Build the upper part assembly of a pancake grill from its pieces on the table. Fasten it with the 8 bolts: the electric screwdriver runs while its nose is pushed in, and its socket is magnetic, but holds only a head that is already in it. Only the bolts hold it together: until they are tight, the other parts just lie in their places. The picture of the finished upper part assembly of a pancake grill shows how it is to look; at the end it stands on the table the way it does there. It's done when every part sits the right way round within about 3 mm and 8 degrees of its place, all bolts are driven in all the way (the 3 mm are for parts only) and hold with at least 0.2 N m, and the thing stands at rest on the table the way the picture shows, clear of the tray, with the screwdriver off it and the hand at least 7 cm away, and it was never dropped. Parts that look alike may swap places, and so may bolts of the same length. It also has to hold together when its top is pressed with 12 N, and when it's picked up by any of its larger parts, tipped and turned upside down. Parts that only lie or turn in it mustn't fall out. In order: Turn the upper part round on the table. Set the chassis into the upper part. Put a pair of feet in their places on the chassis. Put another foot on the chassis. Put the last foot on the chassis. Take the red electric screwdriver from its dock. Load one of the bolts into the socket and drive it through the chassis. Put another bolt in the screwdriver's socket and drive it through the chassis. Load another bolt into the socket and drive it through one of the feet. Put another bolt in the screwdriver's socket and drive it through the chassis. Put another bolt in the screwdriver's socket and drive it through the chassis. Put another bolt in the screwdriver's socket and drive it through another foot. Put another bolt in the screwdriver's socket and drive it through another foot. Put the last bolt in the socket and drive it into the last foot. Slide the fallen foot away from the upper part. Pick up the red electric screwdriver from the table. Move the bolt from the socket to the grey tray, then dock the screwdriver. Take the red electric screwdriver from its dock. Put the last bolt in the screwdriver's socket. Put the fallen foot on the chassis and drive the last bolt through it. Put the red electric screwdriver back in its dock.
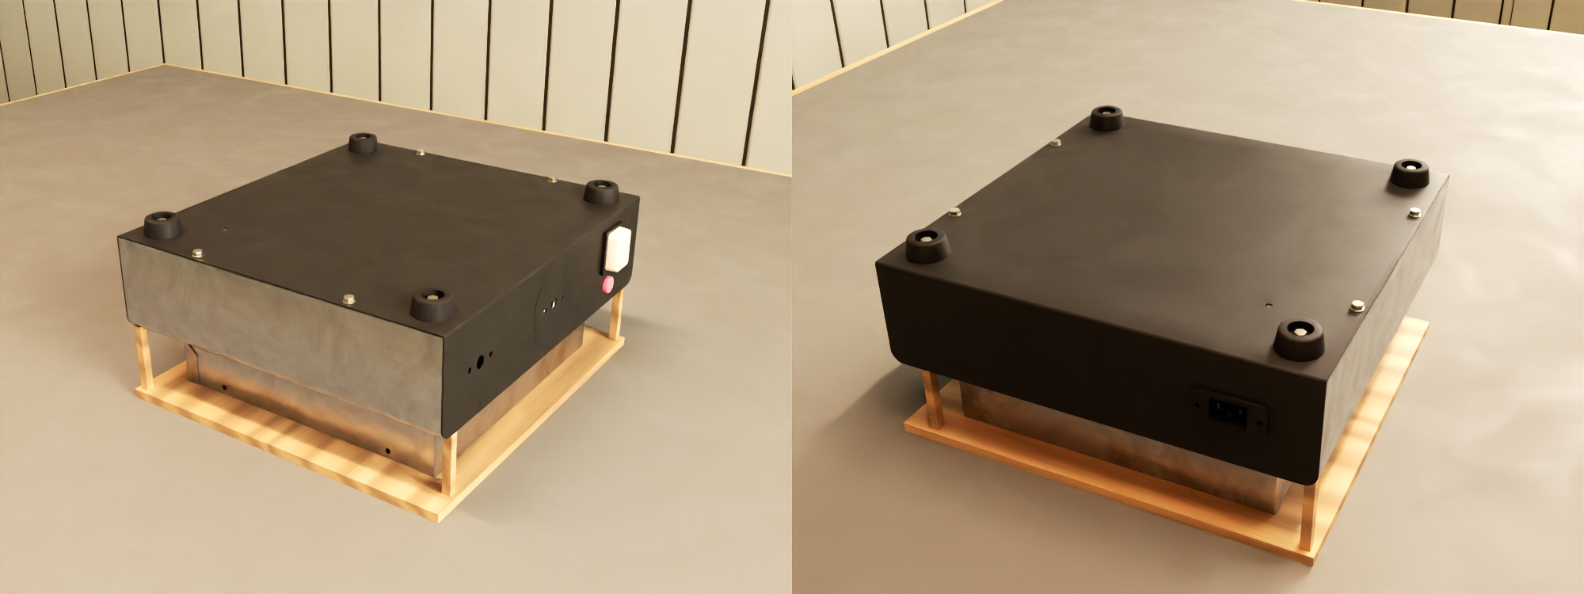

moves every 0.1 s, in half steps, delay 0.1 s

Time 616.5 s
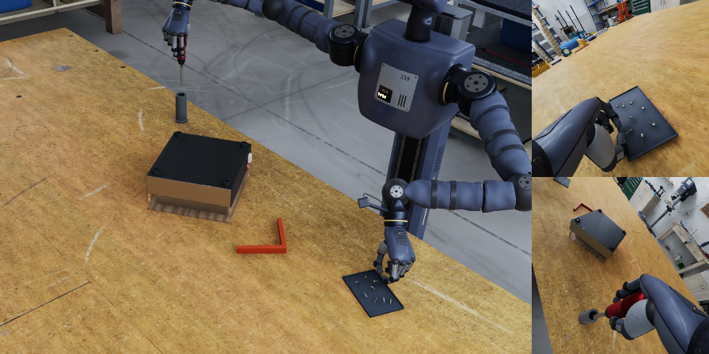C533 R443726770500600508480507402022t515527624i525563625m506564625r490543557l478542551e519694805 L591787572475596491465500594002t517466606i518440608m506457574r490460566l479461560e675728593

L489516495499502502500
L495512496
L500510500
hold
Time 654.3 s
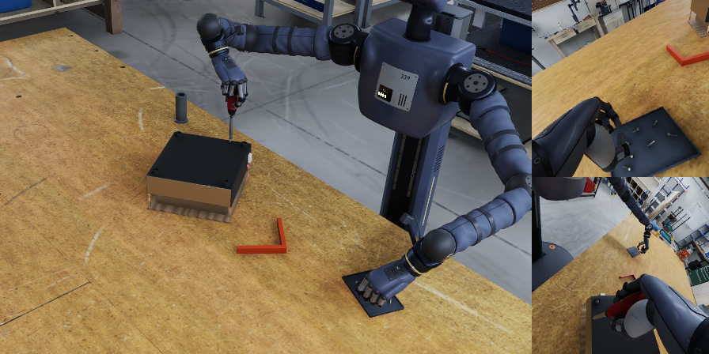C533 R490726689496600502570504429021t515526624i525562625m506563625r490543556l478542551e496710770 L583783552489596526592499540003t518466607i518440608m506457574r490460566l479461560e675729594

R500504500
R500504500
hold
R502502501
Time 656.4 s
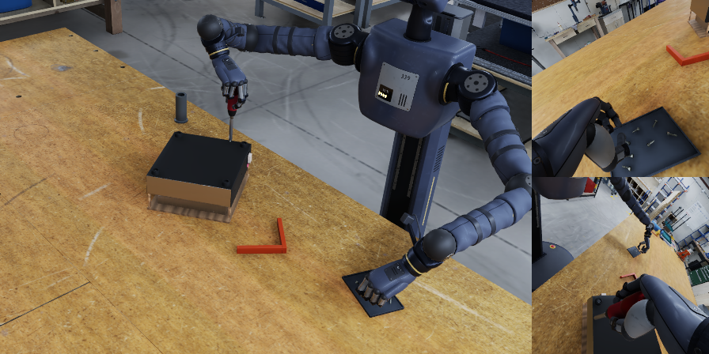C533 R490727689496600502570504429021t515526624i525562625m505563625r490543556l478542551e497710770 L583783552489596526592499540003t518466607i518440608m506457574r490460566l479461560e675729594

R503502497t503521494i498490496
Rt502521494
hold
hold
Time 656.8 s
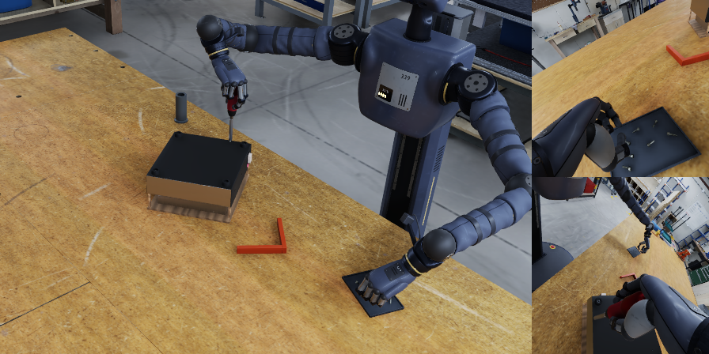C533 R490727689496600502570504429021t515526624i524562625m505563625r490543556l478542551e497710770 L583783552489596526592499540003t518466607i518440608m506457574r490460566l479461560e675729594

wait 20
Rt501522494
hold
hold
hold
hold
hold
hold
hold
R499502496
R498502491
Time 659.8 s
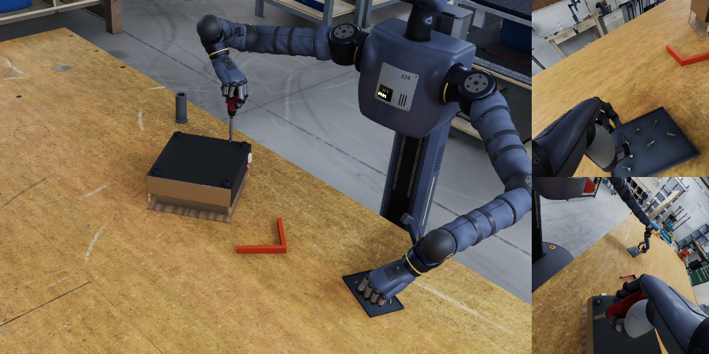C533 R490727689497600502570504429021t515526624i524562625m505563625r490543556l478542551e497710770 L583783552489596526592499540003t518466607i518440608m506457574r490460566l479461560e675729594

R500502494t502522493
R505500505
R501500511
R493500502
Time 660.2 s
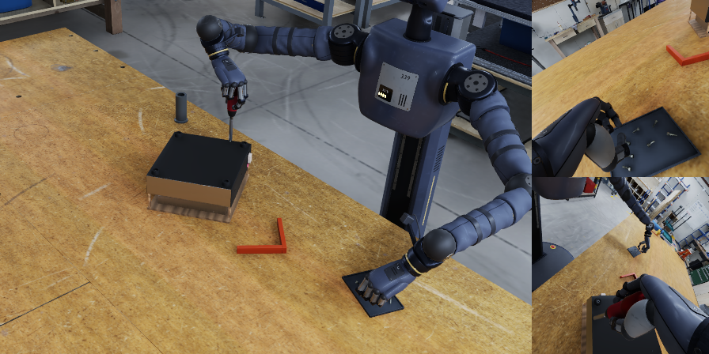C533 R490727689496600503570504429021t515526624i524562625m505563625r490543556l478542551e496710770 L583783552489596526592499540003t518466607i518440608m506457574r490460566l479461560e675729594

R493500494
R505500495i497489496
R510500501t501521493
R504502501
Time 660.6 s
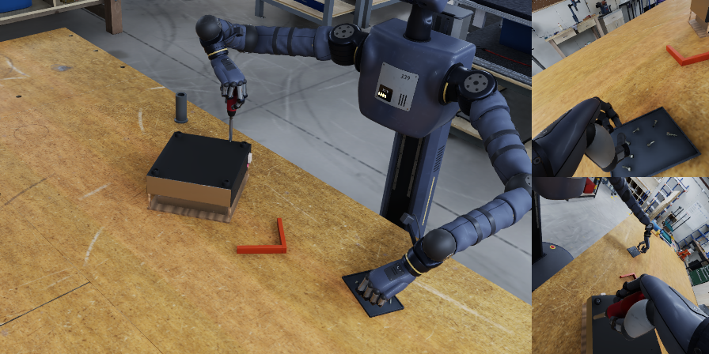C533 R490727689497600502570504429021t515526624i524562625m505563625r490543556l478542551e496710769 L583783552489596526592499540003t518466607i518440608m506457574r490460566l479461560e675729594

R498502499
R496500499
hold
hold
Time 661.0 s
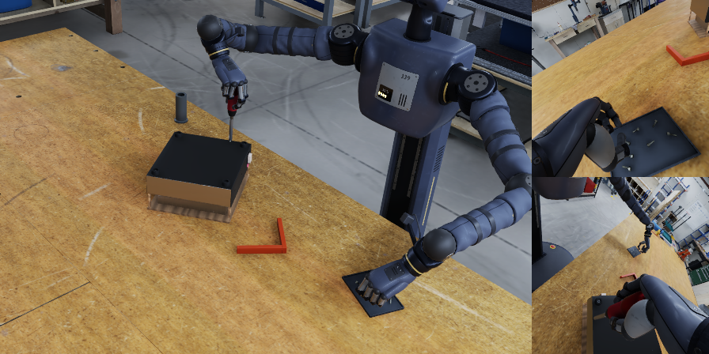C533 R490727689496600502570504429021t515526624i523562625m505563625r490543556l478542551e496710770 L583783552489596526592499540003t518466607i518440608m506457574r490460566l479461560e675729594

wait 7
Rt501522494
hold
hold
Rt501522493
hold
Rm501491496
hold
hold
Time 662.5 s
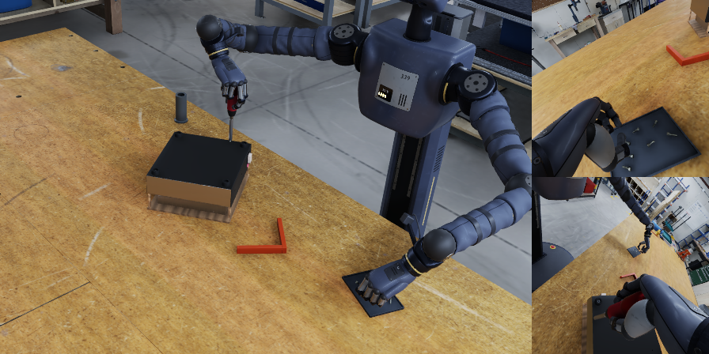C533 R490727689497600502570504429021t515526624i523562625m506563625r490543556l478542551e496710770 L583783552489596526592499540003t518466607i518440608m506457574r490460566l479461560e675729594

Ri499490497
hold
hold
hold
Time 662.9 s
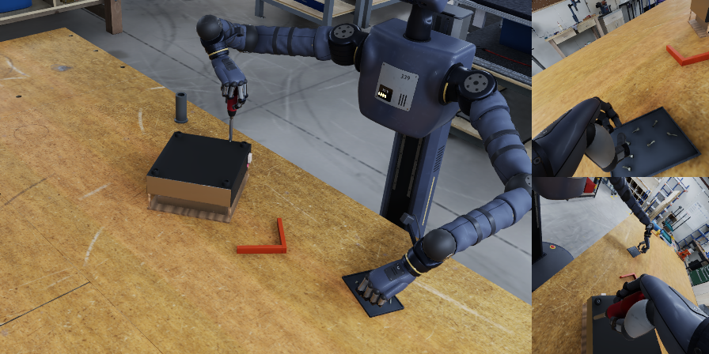C533 R490727689497600502570504429021t515526624i524562625m507563625r490543556l478542551e496710770 L583783552489596526592499540003t518466607i518440608m506457574r490460566l479461560e675729594

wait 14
R500502500t502525491i498488496m499489496
R500506500t502528490i497487495m499488495
R500510500t502529489i497486495
hold
R500508500
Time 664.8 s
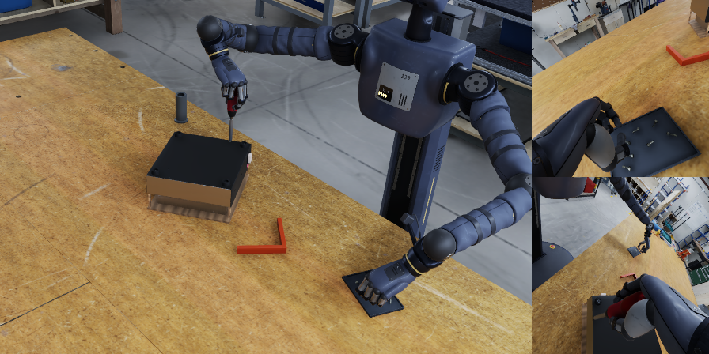C533 R490728689496600502570504429021t515527624i524562625m506563625r490543556l478542551e497710770 L583783552489596526592499540003t518466607i518440608m506457574r490460566l479461560e675729594

R500506500
Rt503528490i498487496
Rt502527490m500489495
Rt502526491i498488496
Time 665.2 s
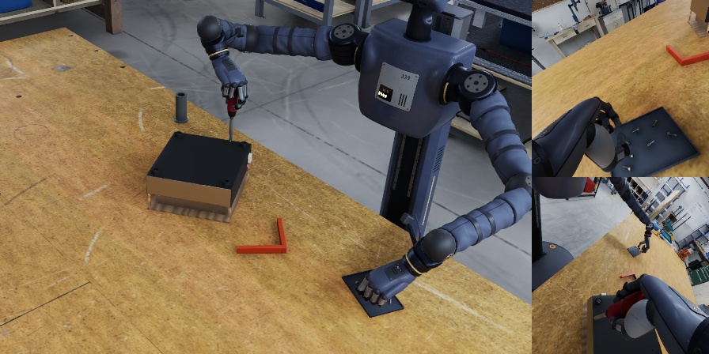C533 R490728689496600502570504429021t515527624i524562625m506563625r490543556l478542551e497710770 L583783552489596526592499540003t518466607i518440608m506457574r490460566l479461560e675729594

hold
Rt502525492i498489496m500490496
Rt502524492
hold
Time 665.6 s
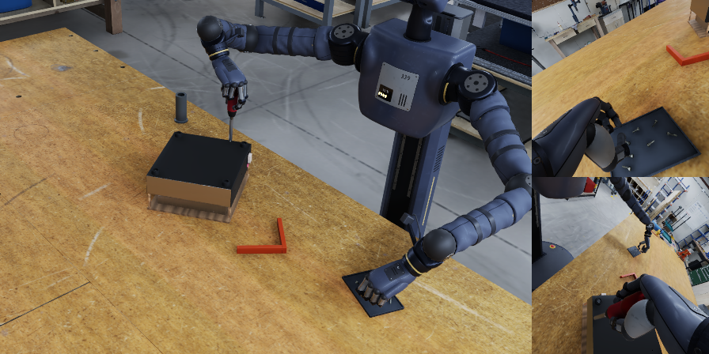C533 R490728689496600502570504429021t515526624i524562625m507563625r490543556l478542551e497710770 L583783552489596526592499540003t518466607i518440608m506457574r490460566l479461560e675729594

Rm499491496e502520494
hold
hold
Rm500490496
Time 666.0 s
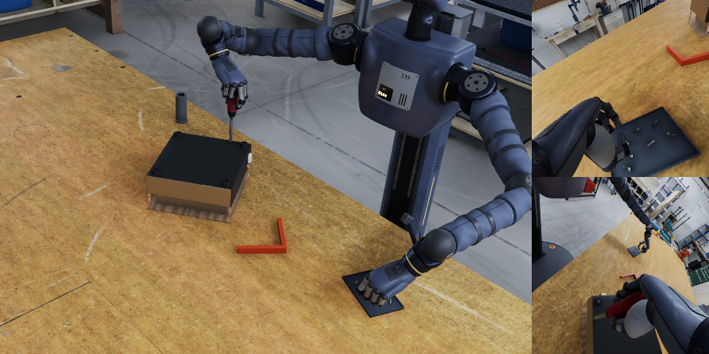C533 R490728689496600502570504429021t515526624i524562625m506563625r490543556l478542551e497713769 L583783552489596526592499540003t518466607i518440608m506457574r490460566l479461560e675728594

Rt503525492
hold
hold
R500506500
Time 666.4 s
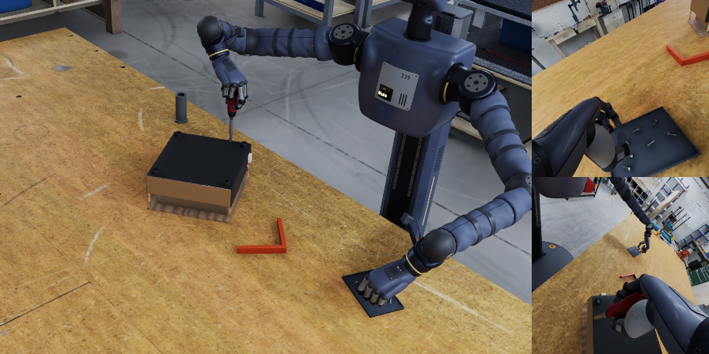C533 R490728689496600502570504429021t515526624i524562625m506563625r490543556l478542551e497713769 L583783552489596526592499540003t518466607i518440608m506457574r490460566l479461560e675728594

hold
hold
hold
hold
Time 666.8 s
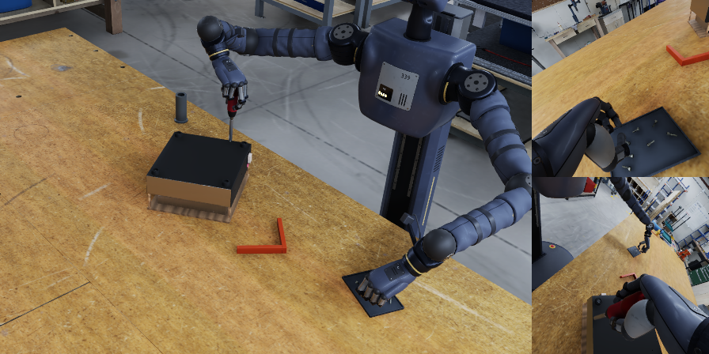C533 R490728689496600502570504429021t515526624i524562625m506563625r490543556l478542551e497713769 L583783552489596526592499540003t518466607i518440608m506457574r490460566l479461560e675728594

hold
hold
L499502502
L496504505
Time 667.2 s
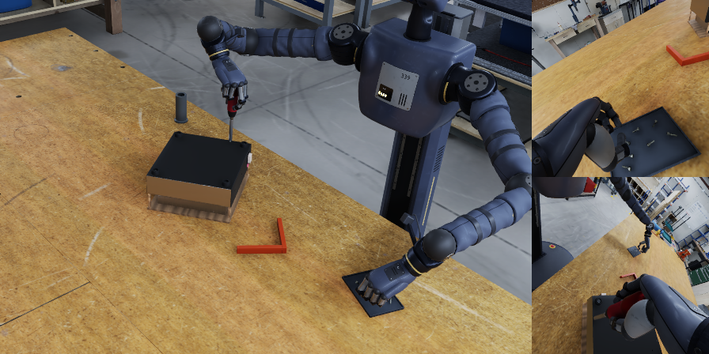C533 R490728689496600502570504429021t515526624i524562625m506563625r490543556l478542551e497713769 L583783552489596526592499540003t518466607i518440608m506457574r490460566l479461560e675728594

L492510512500498500500
L491516518500496500500
L492522521
L493522519500496500500
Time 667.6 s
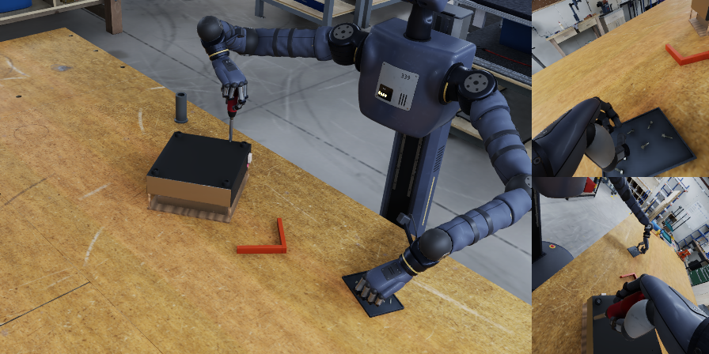C533 R490728689496600502570504429021t515526624i524562625m506563625r490543556l478542551e497713769 L582785555489596526591499542003t518466607i518440608m506457574r490460566l479461560e676729594

L493522517
L495518509
L496514505
L499510502
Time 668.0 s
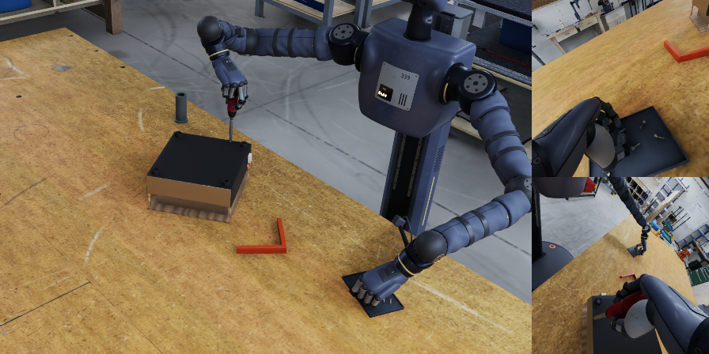C533 R490728689496600502570504429021t515526624i524562625m506563625r490543556l478542551e497713769 L581789558488596526590499543003t518466607i518440608m506457574r490460566l479461560e676731595

L504508501
L509508505500500500500
R498508499 L515508506i499500500
L518508509
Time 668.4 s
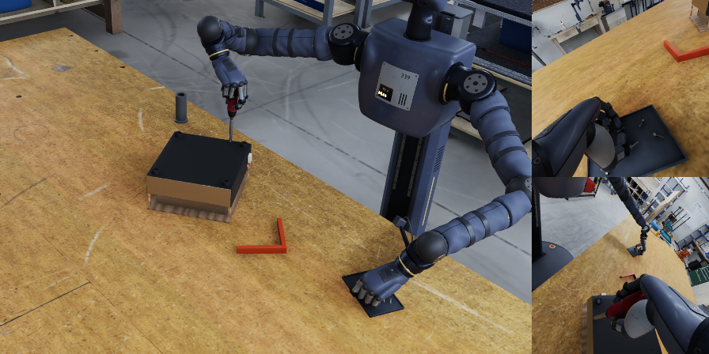C533 R490728689496600502570504429021t515526624i524562625m506563625r490543556l478542551e497713769 L581790559487596525590501543003t518466607i518440608m506457574r490460566l479461560e677731595

R500506500 L522508510
L518502509
L516494502
L513482491
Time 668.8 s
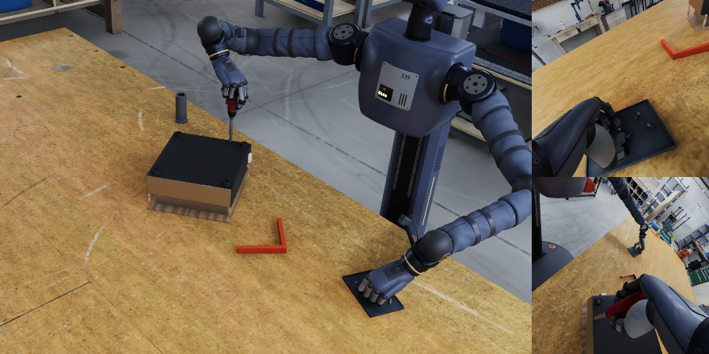C533 R490728689496600502570504429021t515526624i524562625m506563625r490543556l478542551e497713769 L585790561488596525590500543002t518466606i518440608m506457574r490460566l479461560e681731596

L510474480
L510470470
L511474468
L508480471
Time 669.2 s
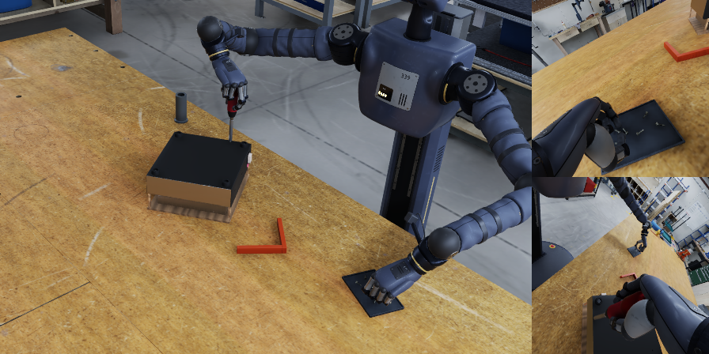C533 R490728689496600502570504429021t515526624i524562625m506563625r490543556l478542551e497713769 L588785556488596525590500543003t518466606i518440608m506457574r490460566l479461560e682729596

L505488481
L503494490
hold
hold
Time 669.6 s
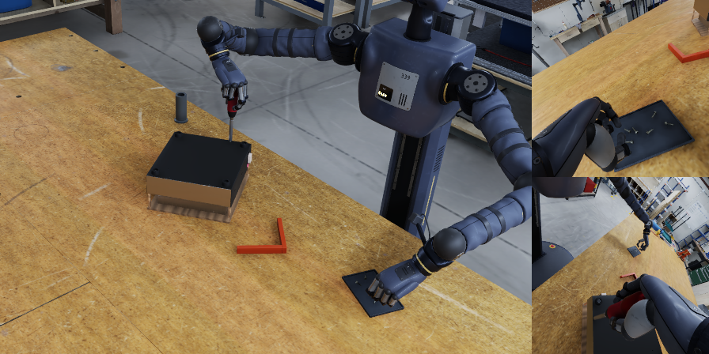C533 R490728689496600502570504429021t515526624i524562625m506563625r490543556l478542551e497713769 L589782552488596525590500543003t518466606i518440608m506457574r490460566l479461560e681728595

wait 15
R500504500
R500500500
R500498500
R500496500
hold
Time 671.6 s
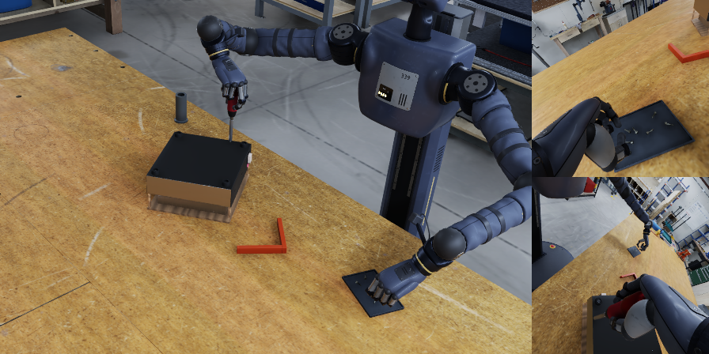C533 R490728689496600502570504429021t515526624i524562625m506563625r490543556l478542551e497713769 L589782552488596525590500543003t518466606i518440608m506457574r490460566l479461560e681728595

hold
R502500501
R502502501
R500506500
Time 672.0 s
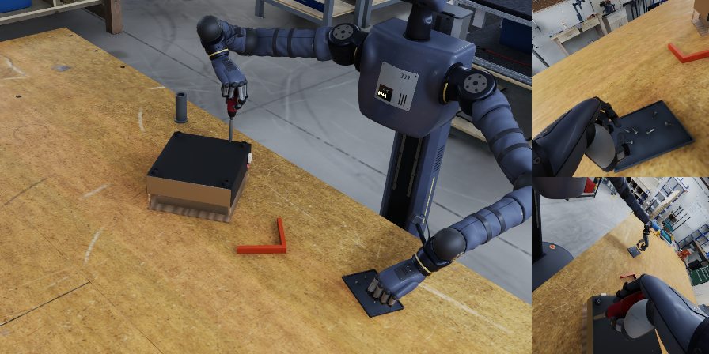C533 R490728689497600502570504429021t515526624i524562625m506563625r490543556l478542551e497713769 L589782552488596525590500543003t518466606i518440608m506457574r490460566l479461560e681728595

R500508500m499491496
R500508500
R500508500
Rt503526491
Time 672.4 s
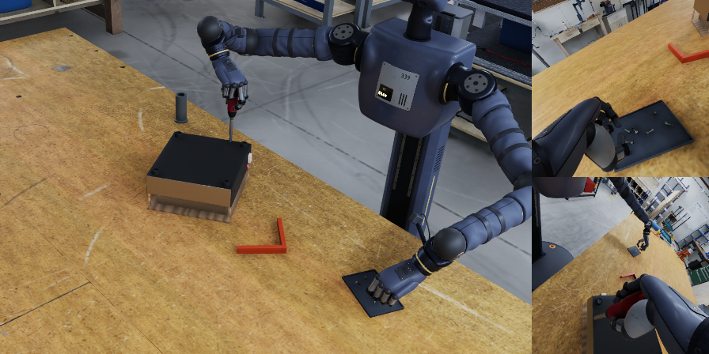C533 R490728689496600502570504429021t515526624i524562625m506563625r490543556l478542551e497713769 L589782552488596525590500543003t518466606i518440608m506457574r490460566l479461560e681728595

Rm500490496
hold
Rt503527491
Ri498488496
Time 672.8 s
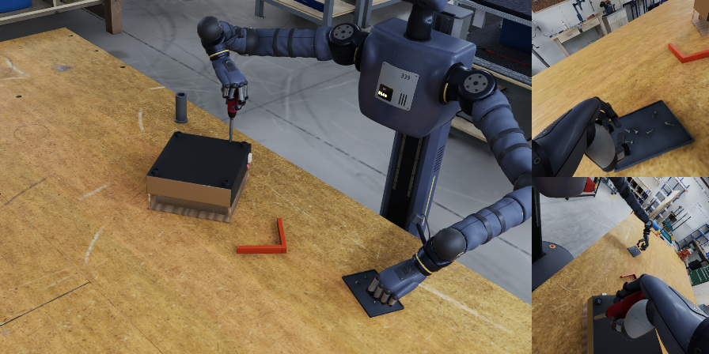C533 R490728689496600502570504429021t515526624i524562625m505563625r490543556l478542551e497713769 L589782552488596525590500543003t518466606i518440608m506457574r490460566l479461560e681728595

hold
hold
hold
Rt503526491i498489496
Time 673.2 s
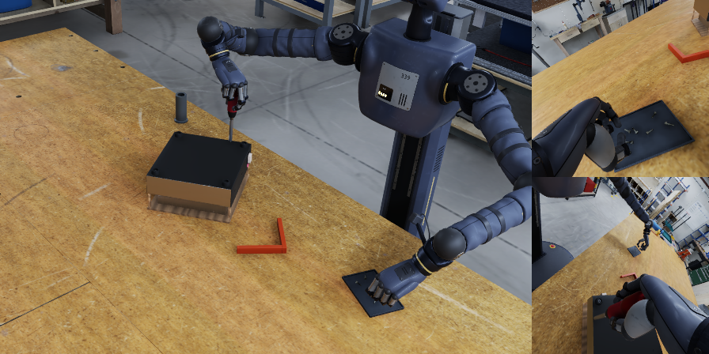C533 R490728689496600502570504429021t515526624i524562625m505563625r490543556l478542551e497713769 L589782552488596525590500543003t518466606i518440608m506457574r490460566l479461560e681728595

hold
hold
hold
Rt503527491
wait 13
Ri498488496
Rt502527491
hold
hold
Rt502526491
hold
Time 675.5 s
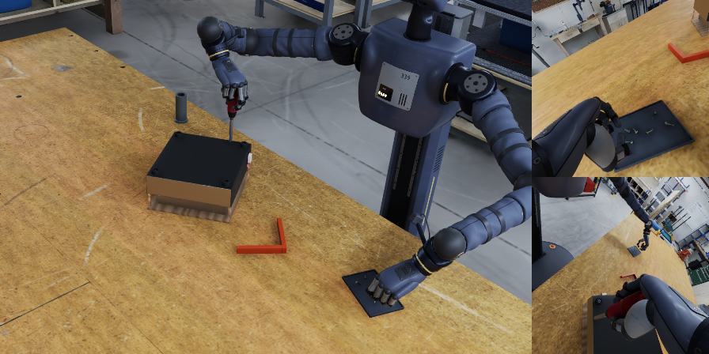C533 R490728689496600502570504429021t515526624i524562625m505563625r490543556l478542551e497713769 L589782552488596525590500543003t518466606i518440608m506457574r490460566l479461560e681728595

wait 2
R500502500
R498500499
R498498499
R500498500
R500496500
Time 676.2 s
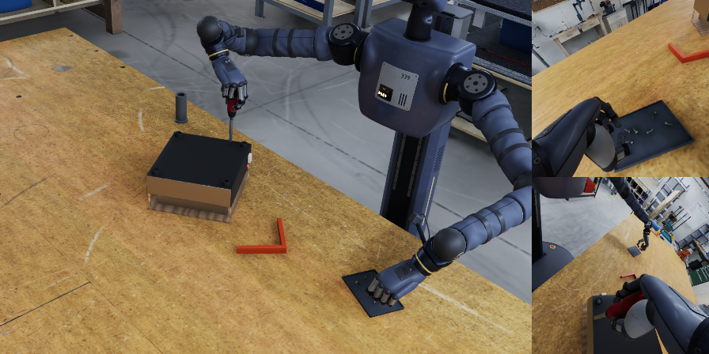C533 R490728689497600502570504429021t515526624i524562625m505563625r490543556l478542551e497713769 L589782552488596525590500543003t518466606i518440608m506457574r490460566l479461560e681728595

hold
R501500498
R501502498m501491496
R500504500
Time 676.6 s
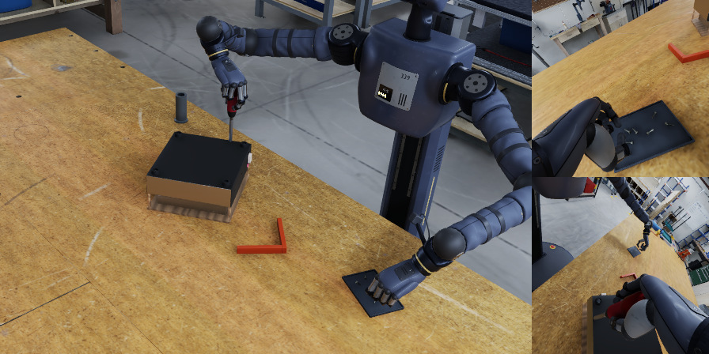C533 R490728689497600502570504429021t515526624i524562625m505563625r490543556l478542551e497713769 L589782552488596525590500543003t518466606i518440608m506457574r490460566l479461560e681728595

R500506500
R500508500
Ri497489496
hold
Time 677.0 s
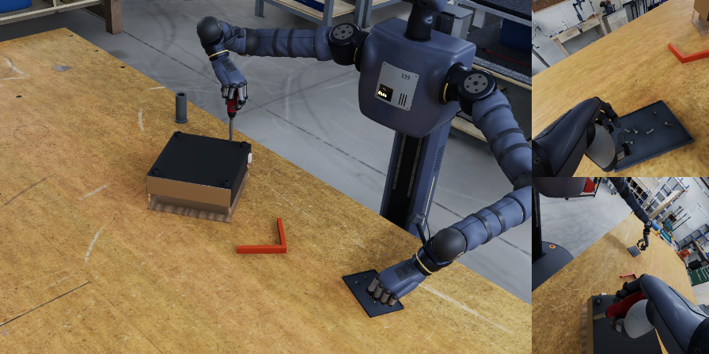C533 R490728689496600502570504429021t515526624i524562625m507563625r490543556l478542551e497713769 L589782552488596525590500543003t518466606i518440608m506457574r490460566l479461560e681728595

Rt503526491
Ri498488496
R500504500
Rt503527491
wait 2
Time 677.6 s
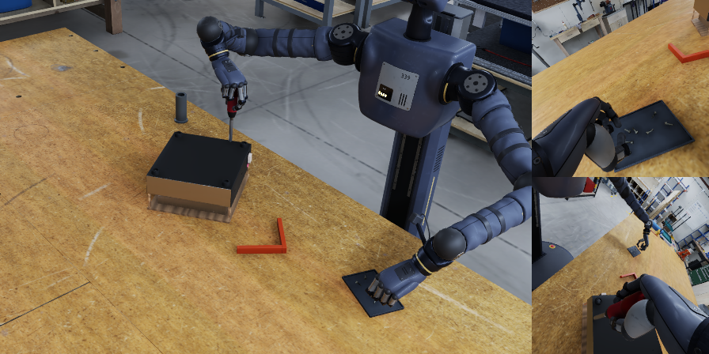C533 R490728689496600502570504429021t515526624i524562625m507563625r490543556l478542551e497713769 L589782552488596525590500543003t518466606i518440608m506457574r490460566l479461560e681728595

Rt503526491
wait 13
R500502500
R499498502
R500496500
R500496500m499490496
hold
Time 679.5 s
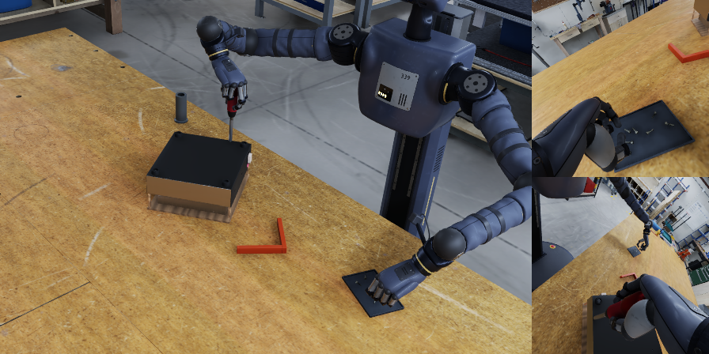C533 R490728689497600502570504429021t515526624i524562625m507563625r490543556l478542551e497713769 L589782552488596525590500543003t518466606i518440608m506457574r490460566l479461560e681728595

hold
R500500500
R500504500
R502506501
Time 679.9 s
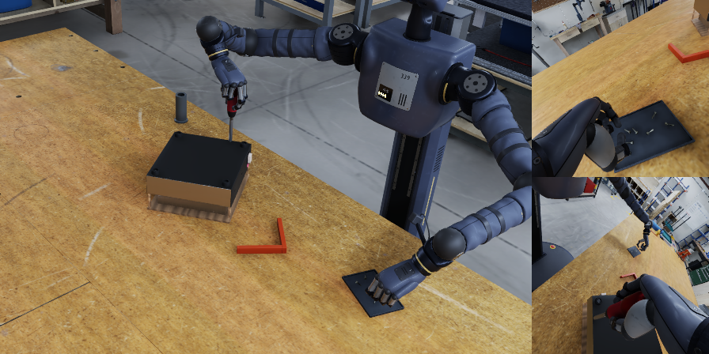C533 R490728689497600502570504429021t515526624i524562625m506563625r490543556l478542551e497713769 L589782552488596525590500543003t518466606i518440608m506457574r490460566l479461560e681728595

R502508501
R500508500
Ri498489496
hold
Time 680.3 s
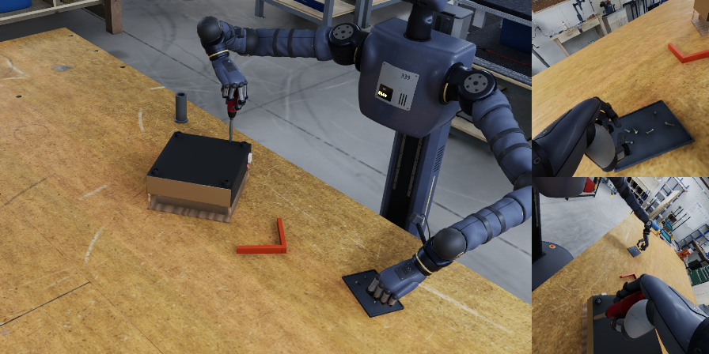C533 R490728689496600502570504429021t515526624i524562625m506563625r490543556l478542551e497713769 L589782552488596525590500543003t518466606i518440608m506457574r490460566l479461560e681728595

hold
hold
Rt503527490i498488496
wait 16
Rt504534486i497484494m499486494
R498502499t504536485i497483494
R498500499t504536484
R500498500
R500498500i498483493m500485493
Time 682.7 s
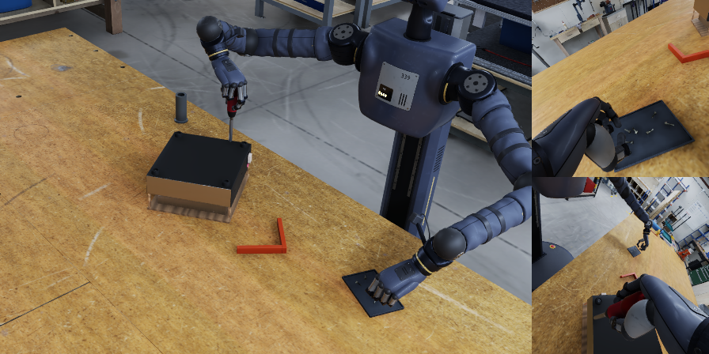C533 R490728689497600502570504429021t515527624i523562625m505563625r490543556l478542551e497713769 L589782552488596525590500543003t518466606i518440608m506457574r490460566l479461560e681728595

hold
hold
R502502499
R502506499
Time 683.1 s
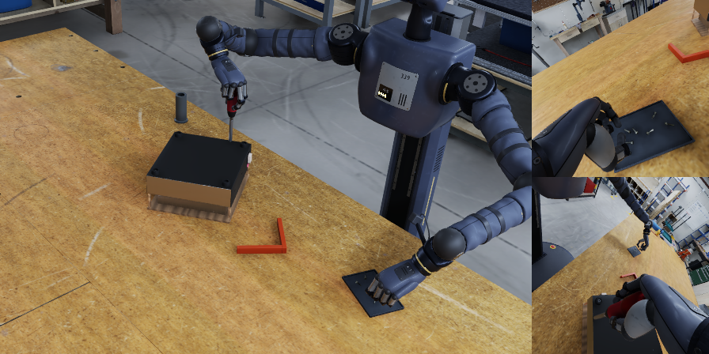C533 R490728689497600502570504429020t515527624i525562625m505563625r490543556l478542551e497713769 L589782552488596525590500543003t518466606i518440608m506457574r490460566l479461560e681728595

R502508501
R500508500
R500508500
hold
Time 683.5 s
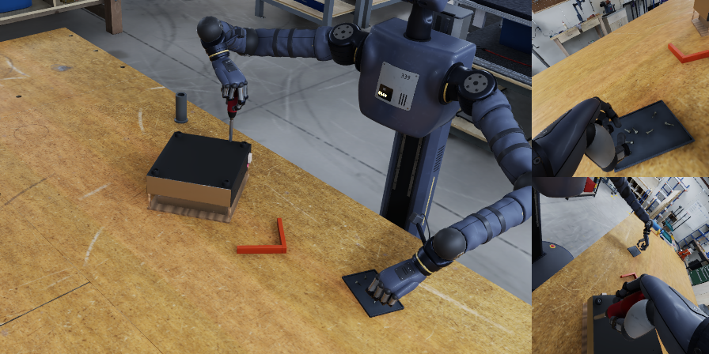C533 R490728689496600502570504429020t515527624i525561625m505563625r490543556l478542551e497713769 L589782552488596525590500543003t518466606i518440608m506457574r490460566l479461560e681728595

hold
hold
hold
hold
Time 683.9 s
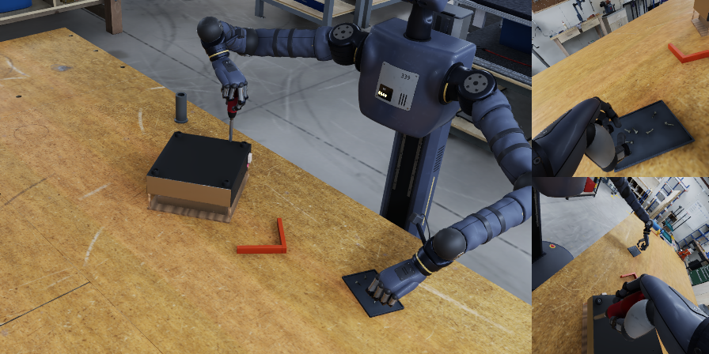C533 R490729689496600502570504429020t515527624i525561625m505563625r490543556l478542551e497713769 L589782552488596525590500543003t518466606i518440608m506457574r490460566l479461560e681728595

hold
hold
hold
hold
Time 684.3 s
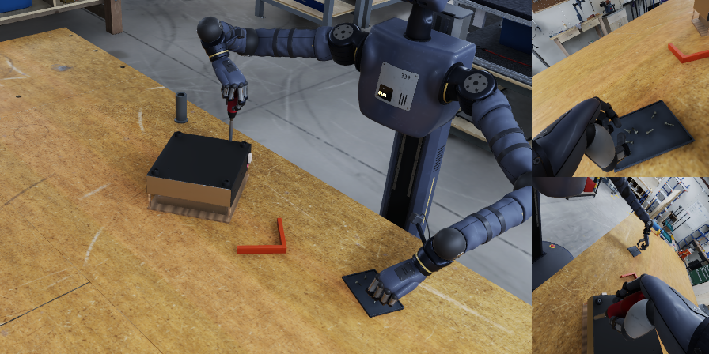C533 R490729689496600502570504429020t515527624i525561625m505563625r490543556l478542551e497713769 L589782552488596525590500543003t518466606i518440608m506457574r490460566l479461560e681728595

hold
hold
hold
hold
hold
hold
hold
hold
hold
Ri496483493
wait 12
Rm500486494
hold
hold
R500502500
R500500500
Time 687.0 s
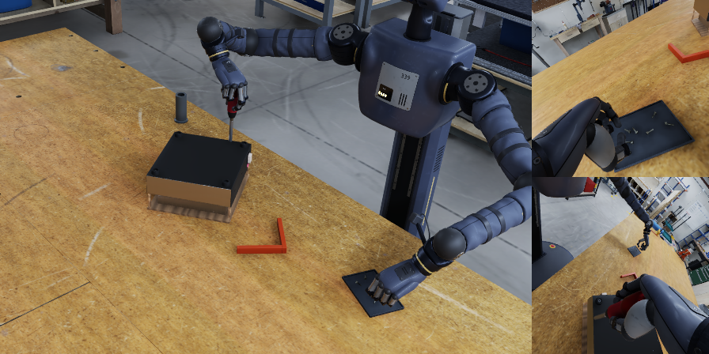C533 R490729689496600502570504429020t515527624i524562625m506563625r490543556l478542551e497713769 L589782552488596525590500543003t518466606i518440608m506457574r490460566l479461560e681728595

R500498500
R500496500
R500496500
hold
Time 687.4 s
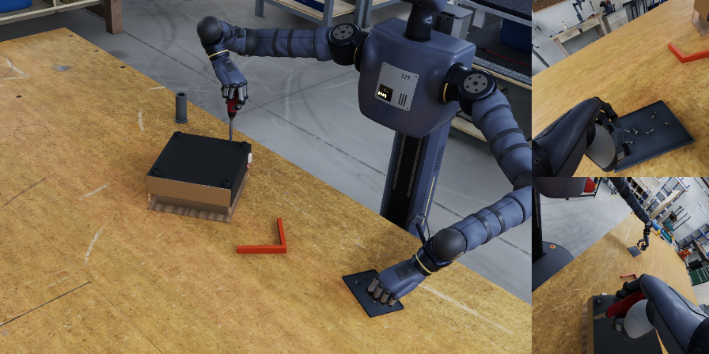C533 R490728689496600502570504429020t515527624i524562625m506563625r490543556l478542551e497713769 L589782552488596525590500543003t518466606i518440608m506457574r490460566l479461560e681728595

R500498500t503536484
R500500500m500485493
R500504500
R502506501
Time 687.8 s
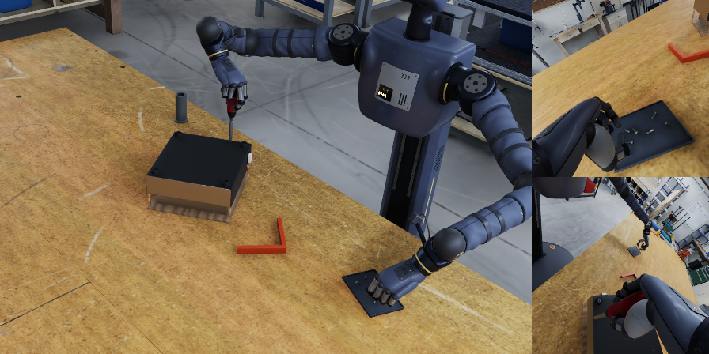C533 R490728689497600502570504429020t515527624i524562625m506563625r490543556l478542551e497713769 L589782552488596525590500543003t518466606i518440608m506457574r490460566l479461560e681728595

R502508501
Rt504536484
hold
hold
hold
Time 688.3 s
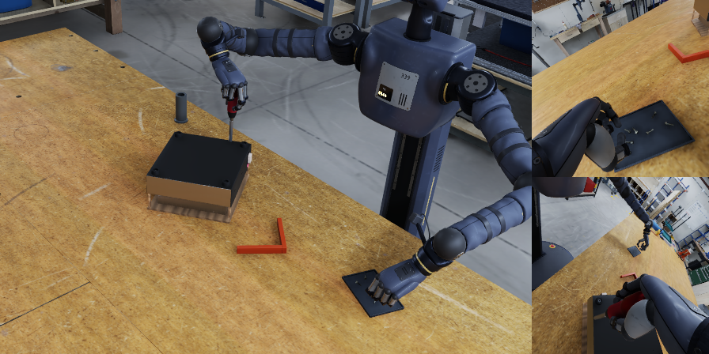C533 R490729689496600502570504429020t515527624i524562625m506563625r490543556l478542551e497713769 L589782552488596525590500543003t518466606i518440608m506457574r490460566l479461560e681728595

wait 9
Rt505536484
hold
hold
hold
R500506500
hold
hold
hold
hold
R500502500
R498500499
